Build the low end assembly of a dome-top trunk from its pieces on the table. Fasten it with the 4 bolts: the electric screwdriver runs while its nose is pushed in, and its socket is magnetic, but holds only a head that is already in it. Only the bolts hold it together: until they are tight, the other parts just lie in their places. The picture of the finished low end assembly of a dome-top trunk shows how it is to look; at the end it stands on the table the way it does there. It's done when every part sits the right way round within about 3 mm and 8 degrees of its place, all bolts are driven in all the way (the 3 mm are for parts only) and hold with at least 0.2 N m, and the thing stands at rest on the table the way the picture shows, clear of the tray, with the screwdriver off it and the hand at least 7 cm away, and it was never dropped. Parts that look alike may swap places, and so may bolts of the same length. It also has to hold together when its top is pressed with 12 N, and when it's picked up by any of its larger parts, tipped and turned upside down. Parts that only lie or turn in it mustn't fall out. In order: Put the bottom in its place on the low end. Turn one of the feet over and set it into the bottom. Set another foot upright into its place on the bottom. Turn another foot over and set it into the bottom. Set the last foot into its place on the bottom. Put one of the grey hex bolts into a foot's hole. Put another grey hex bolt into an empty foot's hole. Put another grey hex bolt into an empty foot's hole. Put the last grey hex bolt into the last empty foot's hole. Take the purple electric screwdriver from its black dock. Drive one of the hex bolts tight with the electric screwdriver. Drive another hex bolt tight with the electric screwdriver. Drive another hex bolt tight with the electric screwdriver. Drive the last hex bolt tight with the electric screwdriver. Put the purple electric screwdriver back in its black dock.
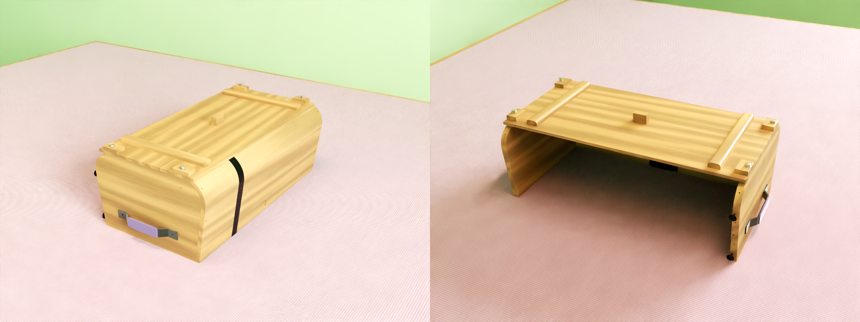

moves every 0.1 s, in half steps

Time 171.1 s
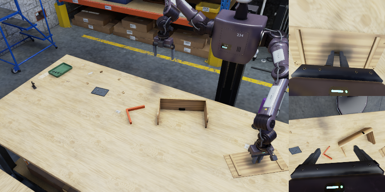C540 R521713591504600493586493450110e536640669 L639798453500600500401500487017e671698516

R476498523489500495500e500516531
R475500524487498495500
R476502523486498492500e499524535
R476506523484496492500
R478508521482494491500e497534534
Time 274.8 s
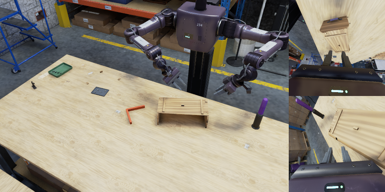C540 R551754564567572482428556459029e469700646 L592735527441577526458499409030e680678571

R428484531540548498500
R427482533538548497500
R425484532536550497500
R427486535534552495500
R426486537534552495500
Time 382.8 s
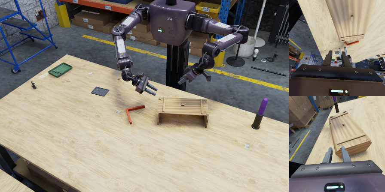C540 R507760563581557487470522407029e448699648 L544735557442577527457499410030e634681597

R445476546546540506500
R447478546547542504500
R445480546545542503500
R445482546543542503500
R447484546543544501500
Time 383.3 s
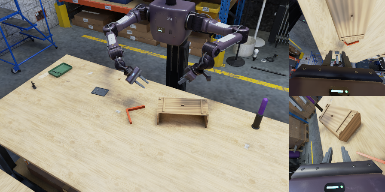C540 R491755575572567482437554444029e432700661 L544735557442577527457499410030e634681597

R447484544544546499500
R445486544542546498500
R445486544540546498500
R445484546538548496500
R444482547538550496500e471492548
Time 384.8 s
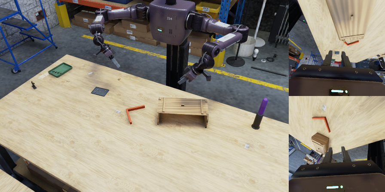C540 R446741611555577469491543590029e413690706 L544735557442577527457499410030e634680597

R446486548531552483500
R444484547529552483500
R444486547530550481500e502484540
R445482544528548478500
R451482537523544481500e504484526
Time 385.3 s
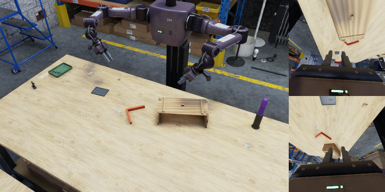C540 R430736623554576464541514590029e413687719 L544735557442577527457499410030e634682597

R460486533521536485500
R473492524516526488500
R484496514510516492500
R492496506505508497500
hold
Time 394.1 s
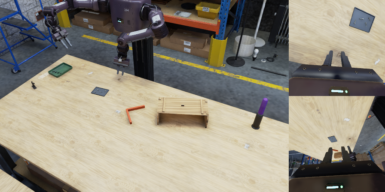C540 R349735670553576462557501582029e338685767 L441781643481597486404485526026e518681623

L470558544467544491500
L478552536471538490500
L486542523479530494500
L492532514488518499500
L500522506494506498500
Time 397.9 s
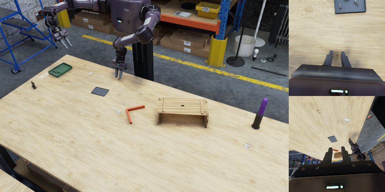C540 R349735670553576462557501582029e338685767 L436794651481594471415499553026e493689624

L505508503
L505512503500502500500
L503514503e494502500
L501510502
hold
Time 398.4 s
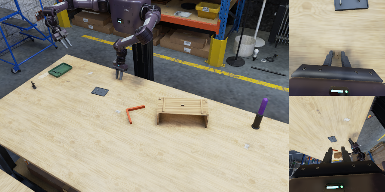C540 R349735670553576462557500582029e338686767 L437797651481594471416499554026e492691624

hold
L502500501500500500473
hold
hold
hold
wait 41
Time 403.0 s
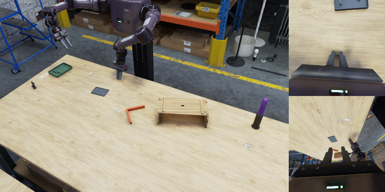C540 R349735670553576462557501582029e338686767 L437798651481594471416499554014e492691624

L502492501
L504482501
L508470492500498500500
L519462474500496500500
L535460451500494500500
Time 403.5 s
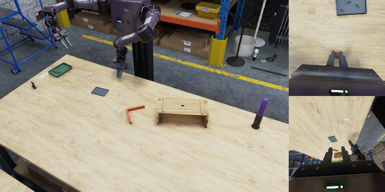C540 R349735671553576462557501582029e338686767 L438792648481594471415499552014e496687623

L549466430500492500500
L557470418500490500500
L558474414500490500500
L557476416500490500500
L554476419500490500500e594498518
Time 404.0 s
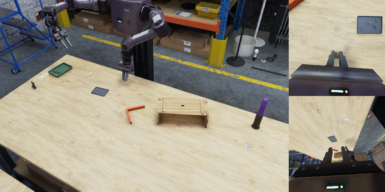C540 R349735670553576462557501582029e338686767 L453784626484594469411499545014e523679624

Re500500494 L554474421500490500500
L559478418500490500500
L557478418500492500500e558492523
L552476419498492499500
L552480420498490499500
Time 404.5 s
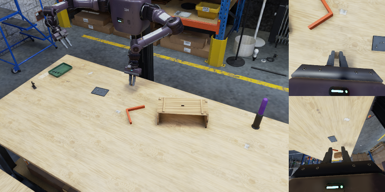C540 R349735670553576462557501582029e338685767 L467777603486594468407499537014e543678630

L554482419500490500500
L555480415500490500500
L556476413500490500500
L554476413498490499500
L551478414498490499500
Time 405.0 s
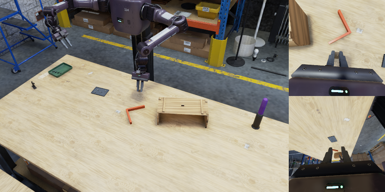C540 R349735670553576462557501582029e338685767 L482772578490594466404500528014e550679634

L551480414500490500500
L553478415500490500500
L555480417498492499500
L555480417498492499500
L557482418500490500500
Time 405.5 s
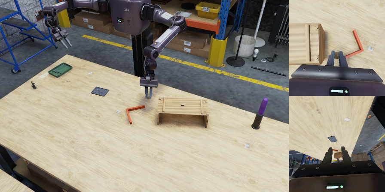C540 R349735670553576462557501582029e338685767 L495767556493594466402500521014e547678633

L557484418500490500500
L553490423498490499500
L545498431498492499500
L532506448498494499500
L517516473
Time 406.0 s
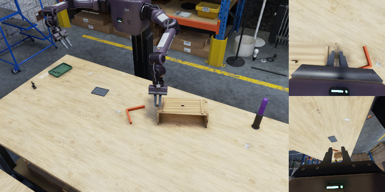C540 R349735670553576463557501582029e338685767 L510765533496594465401500512014e535680627

L508516492
L502506501
hold
hold
L501498502
hold
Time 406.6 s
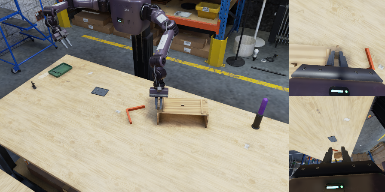C540 R349735670553576462557501582029e338685767 L511768532496593465401500512014e534682626

hold
hold
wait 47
L500500500
L501500496502498501500
L502502492
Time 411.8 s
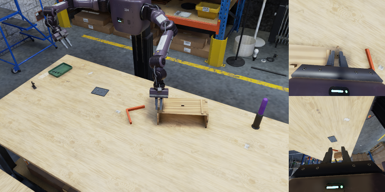C540 R349735670553576462557501582029e338685767 L511768531496594465401500511014e532682626

L500504494
L501506498501500498500
L499506502
L499504504
L501504504
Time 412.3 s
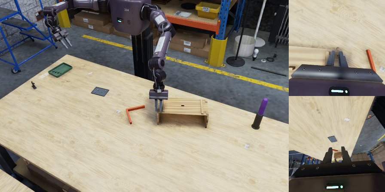C540 R349735670553576463557501582029e338685767 L510770530497594466401501511014e529684625

L501504502
L501506502
hold
hold
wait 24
L501502502
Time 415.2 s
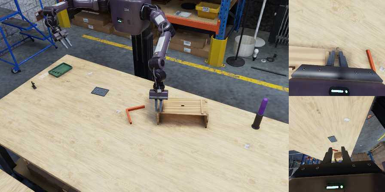C540 R349735671553576462557501582029e338685767 L510770530497594466401501511014e528684624

L501500502500500500515
L501498502500500500508
hold
hold
hold
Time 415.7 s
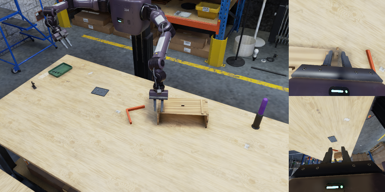C540 R349735670553576463557501582029e338685767 L510770530497594466401501511028e529684625

hold
hold
hold
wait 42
L499494502
L499480502
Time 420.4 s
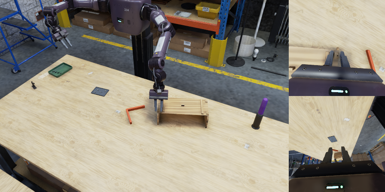C540 R349735670553576463557501582029e338685767 L510769530497594466401501511022e528684625

L494468509502500501503
L477468523508496502500
L455478538514490504496
L431492550517488505500
L417504563519486505491
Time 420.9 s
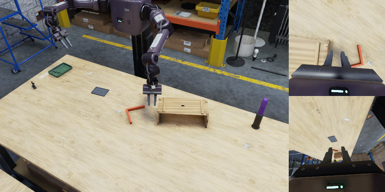C540 R349735670553576462557501582029e338685767 L501764536496597474400497505025e526680624

L418512568519486505500
L420514568521486506500
L418518568521486506497
L415520565521486507495
L417520563521486507500e446512494
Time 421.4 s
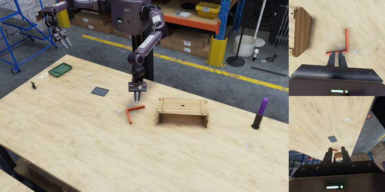C540 R349735670553576463557501582029e338685767 L477769554493599493401492490011e518682623

Re498506491 L418518561521486506500
L418518561521486506500e438514498
Re498508491 L419520564521486506500
L418514561519486505500
L417520563521486507500e439518505
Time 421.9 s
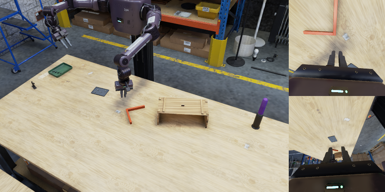C540 R349734670553576462557501582029e338685767 L453774571487599511404490475011e504685622

L419520566521486507500
L418514561519486505500
L420518562521486506500
L424520563521486507500e440520515
L425518565519486507500
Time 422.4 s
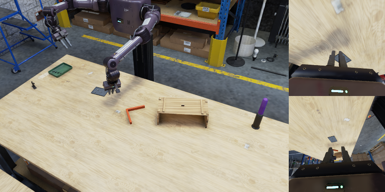C540 R349735670553576463557500582029e338686767 L430780588479593529409491460011e490691625

L427514568519486505500
L428516564521486506500
L427514559521486507500e445532527
L427518559519486507500
L427520557519486505500
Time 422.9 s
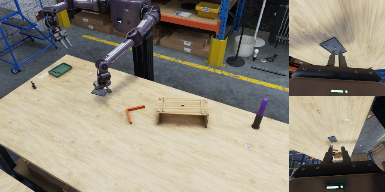C540 R349735671553576462557500582029e338686767 L408785604469585543415496447011e476698631

L434522549517488506500
L449524538511490505500
L473524524508494502500
L493520511
L503510505
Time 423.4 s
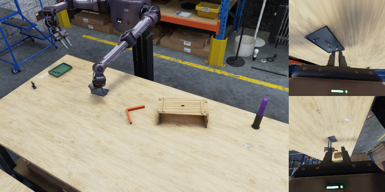C540 R349735670553576462557501582029e338686767 L396792612464579549419500441011e465706640

hold
hold
hold
L505498503
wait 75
L505498505
L504506509499500502500
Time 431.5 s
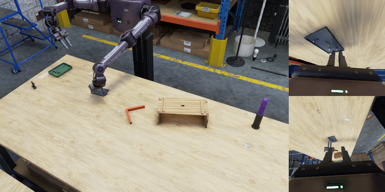C540 R349735670553576462557501582029e338686767 L396792612464579549419499441011e465706640

L503512511
L504516509
L503514505
L503506505
hold
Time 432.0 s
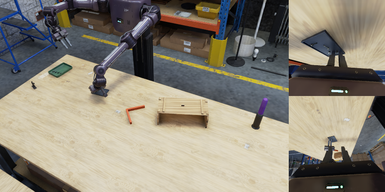C540 R349735670553576462557501582029e338686767 L395796613463579549419499441011e465709642

hold
L505498503500500500489
hold
L505496505
hold
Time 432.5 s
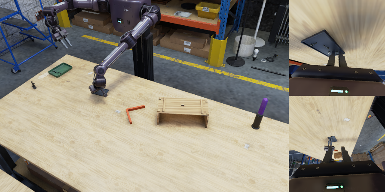C540 R349735670553576462557501582029e338686767 L395796613464579549419499441011e465709642

hold
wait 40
L505496503
L505486503
L507474504498500499500
L519460499495500497500
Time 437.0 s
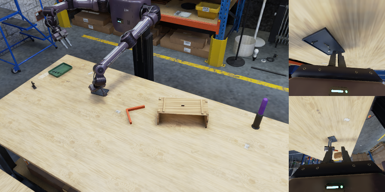C540 R349735670553576462557501582029e338686767 L395794614464579549419499441006e465707641

L533450492491500496500e539462461
L558442484487502493500
L579432475486502490500
L584428472484502490500e595448452
L580434471485502488500e575436468
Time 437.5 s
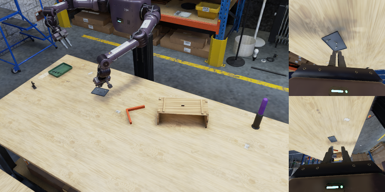C540 R349735670553576463557500582029e338685767 L410777607469587538419497441006e488695626

L582446470485502488500
L588454465485502488500e559444488
Re498492493 L594456458484502490500
L600460458485502488500e552446499
L600468456485502488500e549452502
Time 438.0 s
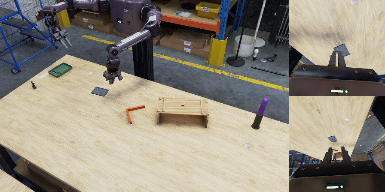C540 R349735670553576462557500582029e338686767 L431765597479594525418497443006e508679623

L600480458483500487500
L595486452482500489500
L594492450484502490500
L597494453485502488500
L598494455483502487500e541484509
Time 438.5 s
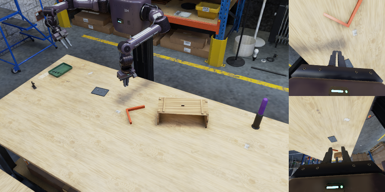C540 R349735670553576462557500582029e338686767 L461761582491599508417497444006e522673624

L598496455482502489500
L599500453482500489500
L599502453482500489500
L595498452482502489500
L597498455482502489500
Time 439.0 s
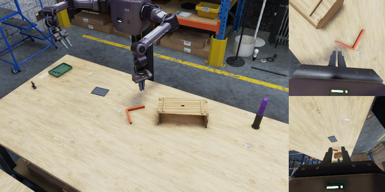C540 R349735670553576462557501582029e338685767 L488761569501600492416496446006e535671628

L596496457482500489500
L600496458483500487500
L602496458483500487500
L602496456482502489500
L600498456482502489500
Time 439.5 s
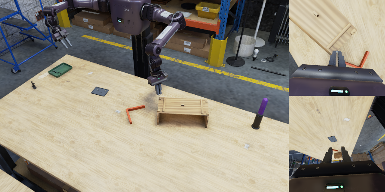C540 R349735670553576462557501582029e338685767 L513760557511597477415497447006e547673633

L598496455482500489500e531526514
Re498506491 L598494457482500489500
L600496458482502489500e525524515
Re500504494 L595494454482502489500
L592494456482500489500
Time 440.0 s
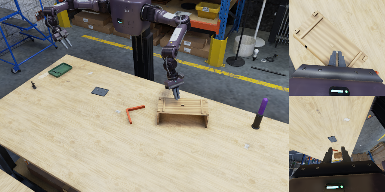C540 R349735670553576463557500582029e338686767 L543760543521589460414497448006e556679638

L594494456482500489500
L596498459483502487500
L596498459482502489500
L596498457482502489500
L596500457482502489500e494524492
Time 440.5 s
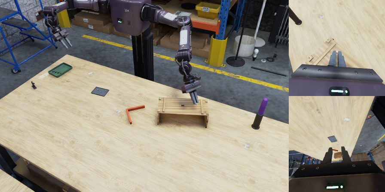C540 R349735670553576462557501582029e338686767 L570759530530579446414498450006e558682640

L582508463484500490500
L565516474487500493500
L535520484491502496500
L514522495
L499512502498500499500
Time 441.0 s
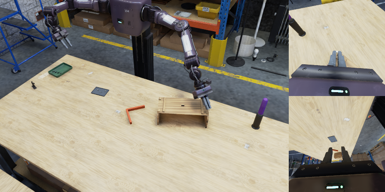C540 R349735670553576463557501582029e338686767 L585764523534571439413499451006e555688637

L497502503
hold
hold
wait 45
L497498503
L495500505498500499500
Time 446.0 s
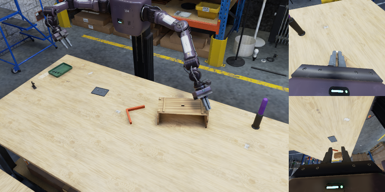C540 R349735670553576463557501582029e338686767 L585764523534571439413499450006e555688637

L494502507
L494504507499500498500
L497506505
L499506504
L499504504
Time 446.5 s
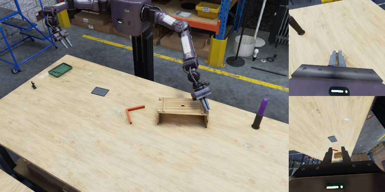C540 R349735670553576463557501582029e338686767 L584767524535570438413499450006e555689638

L499502502
L501502502
L501502502
L501502504
hold
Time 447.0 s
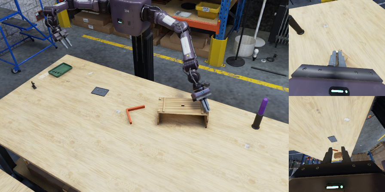C540 R349735670553576463557501582029e338686767 L584768524535570438413499450006e555690637

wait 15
L501498502
L501496502500500500515
L501496502500500500508
hold
hold
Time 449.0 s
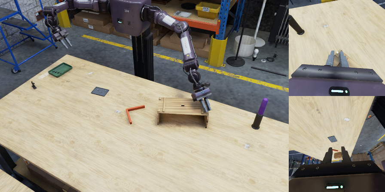C540 R349735670553576463557501582029e338686767 L585768524535570438413499450017e555690637

hold
hold
hold
hold
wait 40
L499490504
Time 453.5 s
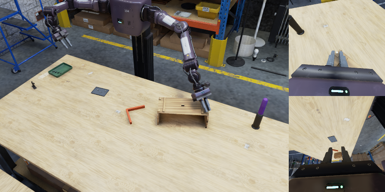C540 R349735670553576463557501582029e338686767 L584768524535570438413499450014e555690637

L499478502
L492464506
L481458516500504500500
L462460525500508500503
L435468537498512499500
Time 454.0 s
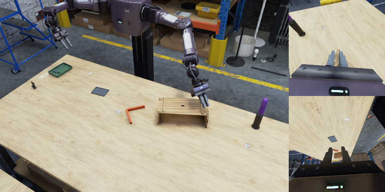C540 R349735670553576463557501582029e338686767 L580760526533570437412499453014e561686642

L412478545498514499500
L408490550500514500500
L408496552500514500495
L404500549499514502500
L402500549499516502494
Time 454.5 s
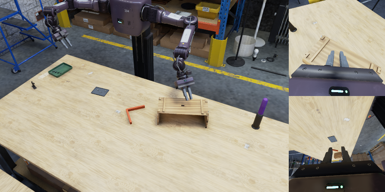C540 R349735670553576463557501582029e338686766 L555757539524570432406499465017e571688653

L404500549500516500504
L407498548500514500500
L408498550500514500500
L408498552500516500500
L410500553500516500500
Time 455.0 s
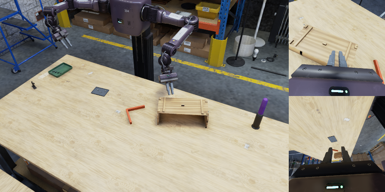C540 R349735670553576463557501582029e338686766 L529757553514569429402499479011e572688655

L408502550500514500500
L406502552500514500500
L402500551498514501500
L404500551500514500500e468486463
Re499500496 L404498549500516500500e460482454
